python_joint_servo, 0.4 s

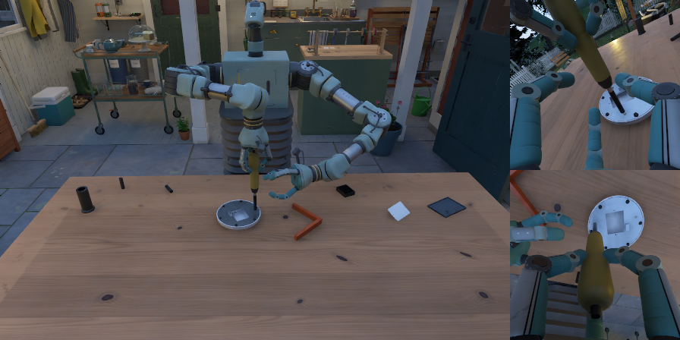R joints 104 10 -99 78 -108 105 -41, 535 -9 962, -1 0 -100, -26 -97 0, 22, tips 0 -19 145, 17 9 145, -16 8 145. L joints 63 48 -95 99 -140 -28 -51, 527 48 894, 34 -94 0, -94 -34 0, 58, tips 0 37 147, 32 -19 147, -31 -19 146. Torso joints 305. Base. Camera 1535 1 1545, -86 -1 -51, 0 100 -1
right.servo_j([1.814, 0.181, -1.736, 1.369, -1.879, 1.826, -0.724])
right.gripper.move(0.022)
right.move_thumb(0.000, -0.019, 0.145)
right.move_index(0.017, 0.009, 0.145)
right.move_middle(-0.016, 0.008, 0.145)
left.servo_j([1.101, 0.834, -1.651, 1.734, -2.450, -0.491, -0.886])
left.gripper.move(0.058)
left.move_thumb(0.000, 0.037, 0.147)
left.move_index(0.032, -0.019, 0.147)
left.move_middle(-0.031, -0.019, 0.146)
torso.move(0.305)
base.move(0.000, 0.000, 0.000)

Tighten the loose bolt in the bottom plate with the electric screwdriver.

right.servo_j([1.856, 0.246, -1.757, 1.340, -1.857, 1.855, -0.835])
right.gripper.move(0.007)
right.move_thumb(0.002, 0.009, 0.128)
right.move_index(-0.015, -0.014, 0.117)
right.move_middle(0.012, -0.008, 0.125)
left.servo_j([1.105, 0.743, -1.629, 1.687, -2.444, -0.434, -0.911])
left.move_index(0.031, -0.019, 0.146)
left.move_middle(-0.032, -0.019, 0.146)
